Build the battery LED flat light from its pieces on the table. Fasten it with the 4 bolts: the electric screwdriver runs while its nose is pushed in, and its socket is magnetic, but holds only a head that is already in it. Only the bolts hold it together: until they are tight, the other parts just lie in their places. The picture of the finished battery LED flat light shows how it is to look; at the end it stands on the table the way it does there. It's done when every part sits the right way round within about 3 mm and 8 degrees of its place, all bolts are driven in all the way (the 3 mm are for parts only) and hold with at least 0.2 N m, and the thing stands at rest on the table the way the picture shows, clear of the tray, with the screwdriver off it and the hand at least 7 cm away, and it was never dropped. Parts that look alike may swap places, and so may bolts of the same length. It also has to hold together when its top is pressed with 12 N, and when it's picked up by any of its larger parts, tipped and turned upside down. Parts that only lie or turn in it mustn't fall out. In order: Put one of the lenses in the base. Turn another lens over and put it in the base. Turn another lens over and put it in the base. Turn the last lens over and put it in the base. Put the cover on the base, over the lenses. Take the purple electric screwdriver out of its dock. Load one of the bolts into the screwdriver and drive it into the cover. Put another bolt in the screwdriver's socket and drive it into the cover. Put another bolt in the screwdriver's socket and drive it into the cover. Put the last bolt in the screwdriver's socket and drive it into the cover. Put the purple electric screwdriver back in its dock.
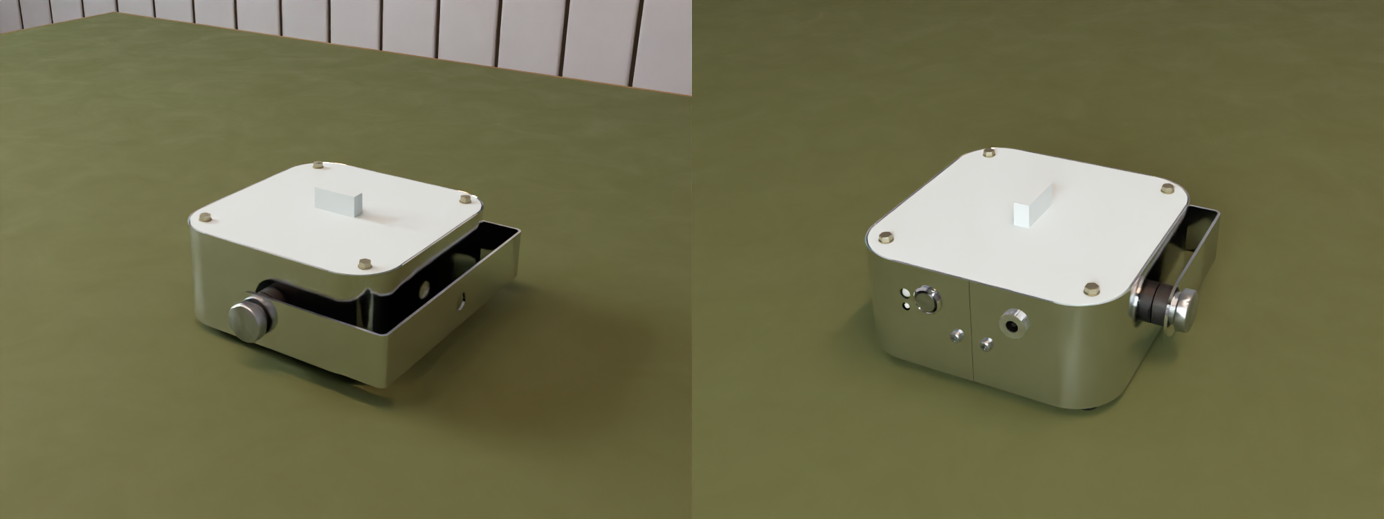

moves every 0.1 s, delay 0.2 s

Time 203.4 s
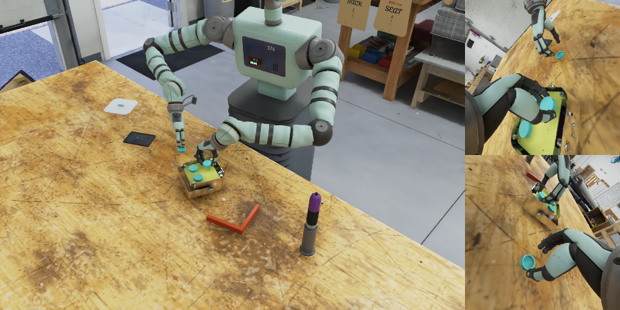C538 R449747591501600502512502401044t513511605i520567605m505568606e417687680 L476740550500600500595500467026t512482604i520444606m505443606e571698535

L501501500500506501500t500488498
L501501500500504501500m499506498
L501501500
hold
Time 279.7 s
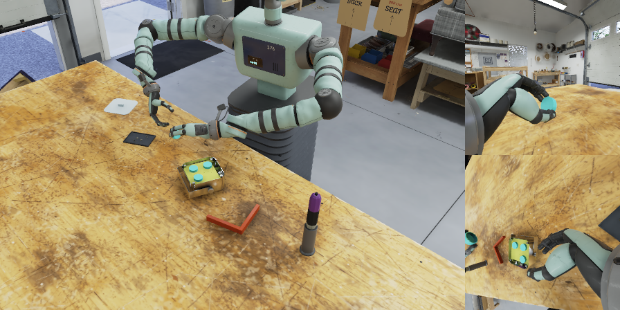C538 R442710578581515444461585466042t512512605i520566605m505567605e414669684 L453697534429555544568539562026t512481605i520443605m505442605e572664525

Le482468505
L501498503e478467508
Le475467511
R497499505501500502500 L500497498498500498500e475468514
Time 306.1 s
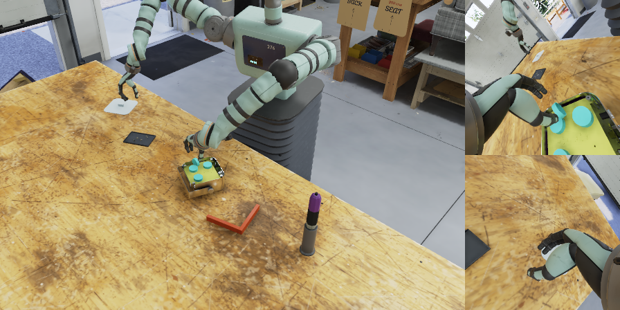C538 R392730647530593477408534518040t513513605i520566605m505566605e427634705 L466731551491599512568515428044t513489605i520433605m506433605e539648539

hold
hold
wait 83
L501501501
L501503501
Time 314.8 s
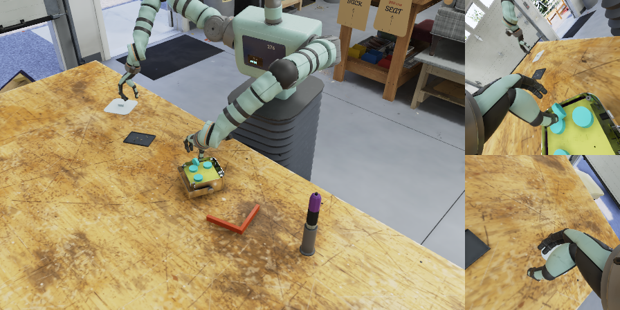C538 R392730647530593477408534518040t513513605i520566605m505566605e427634705 L466731551491599512568515429044t513489605i520433605m506433605e539648539

L502507501
L502512501500499500500
L502512501
L502509501
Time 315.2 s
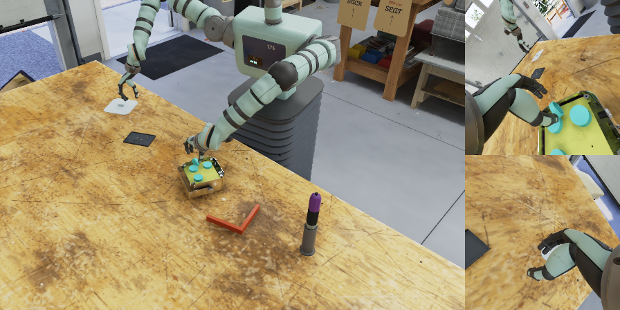C538 R392730647530593477408534518040t513513605i520566605m505566605e427634705 L466734551491599512569515429044t513489605i520433605m506433605e538649539

L501506500
L502505500
L502503501
L501501501
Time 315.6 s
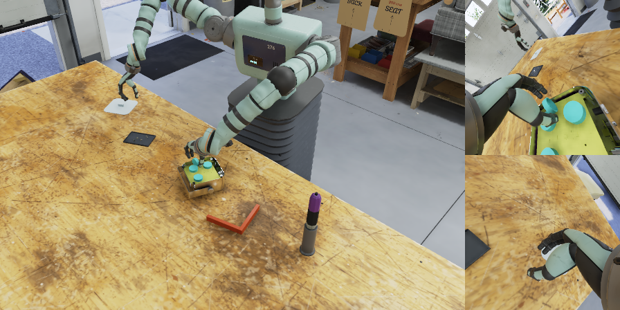C538 R392730647530593477408534518040t513513605i520566605m505566605e427634705 L466739551491599512569515429044t513489605i520433605m506433605e538653539

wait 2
Lt500498500i500502500m500502500
Lt500494500i500505500m500505500
Li500505500m500505500
Lt500495500i500505500m500505500
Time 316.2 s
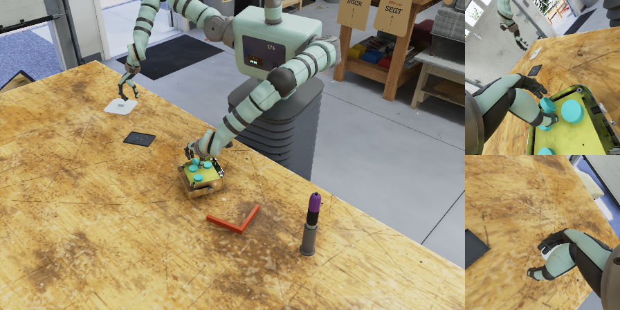C538 R392730647530593477408534518040t513513605i520566605m505566605e427634705 L466740552491599512569515429043t513489605i520433605m506433605e538655539

Lt500496500i500506500m500505500
Lt500496500i500506500m500505500
Lt500501500i500506500m500505500
Li500501500m500506500
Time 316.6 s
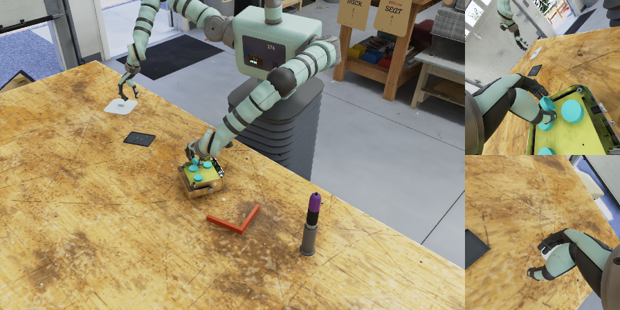C538 R392730647530593477408534518040t513513605i520566605m505566605e427634705 L466740551491599512569515429031t513483605i520439606m506439605e538654539

Lt500495499i499502499m500501499
Lt501488498i499503499m500501499
Lt501485497i499505498m500502498
Lt501488498i499506499m500504499
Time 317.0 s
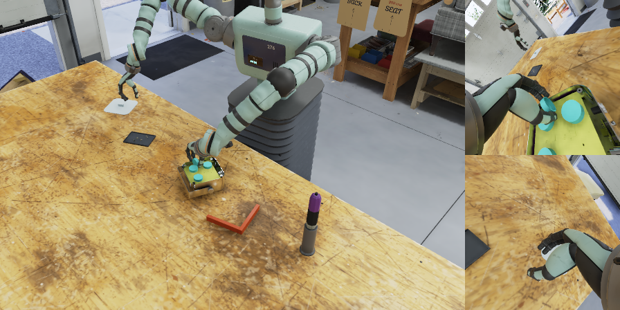C538 R392730647530593477408534518040t513513605i520566605m505566605e427634705 L466740552491599512569515429029t513485605i520443606m506443606e538654539

Li499507499m500505499
Li500505499m500507498
Lt500490498i500501500
Li500498500m499508497
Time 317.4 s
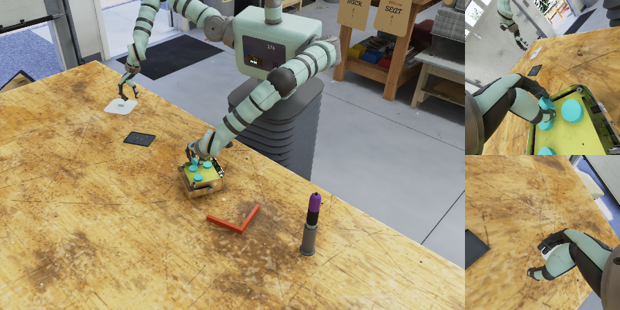C538 R392730647530593477408534518040t513513605i520566605m505566605e427634705 L466740551491599512569515429024t513480604i519447605m506441606e538654539

hold
hold
hold
hold
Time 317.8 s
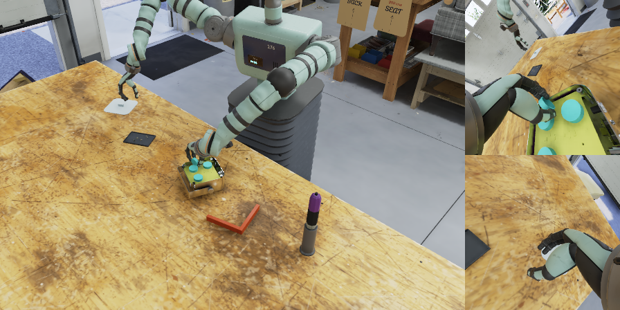C538 R392730647530593477408534518040t513513605i520566605m505566605e427634705 L466740551491599512569515429024t513480604i519447604m505441605e538654539

Lt499490498
hold
hold
hold
hold
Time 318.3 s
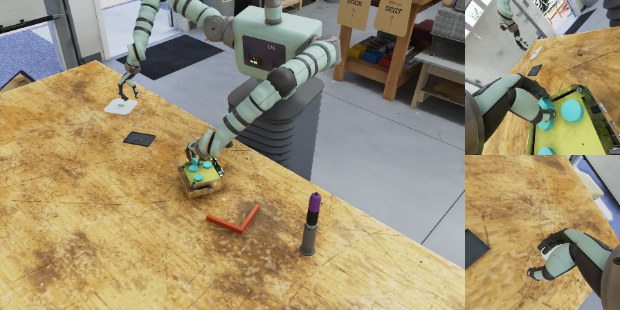C538 R392730647530593477408534518040t513513605i520566605m505566605e427634705 L466740551491599512569515429024t513481604i519447604m505441605e538654539

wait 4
Lt499490497
hold
hold
Lt499490498
hold
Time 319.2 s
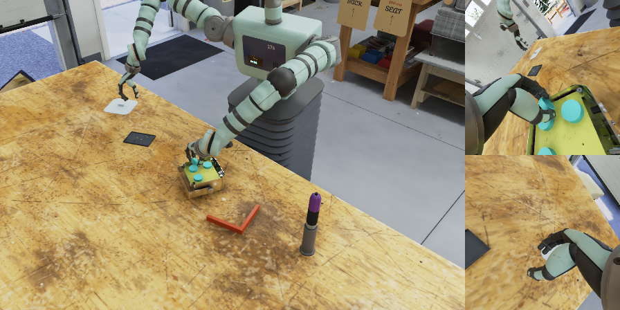C538 R392730647530593477408534518040t513513605i520566605m505566605e427634705 L466740551491599512569515429024t513480604i519447604m505441605e538654539

hold
Lt499490498
hold
hold
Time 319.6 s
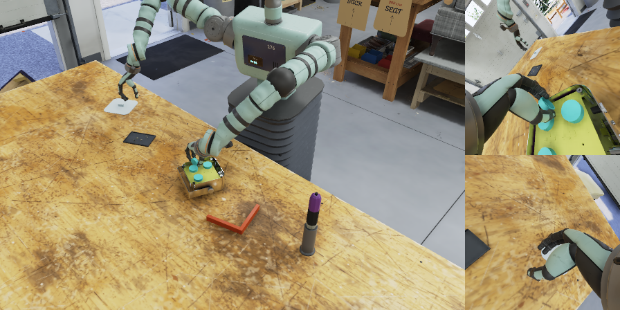C538 R392730647530593477408534518040t513513605i520566605m505566605e427634705 L466740551491599512569515429024t512481604i519447604m505441605e538654539

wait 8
Lm500508497
Li501499501
hold
Li500502499
Li499503499
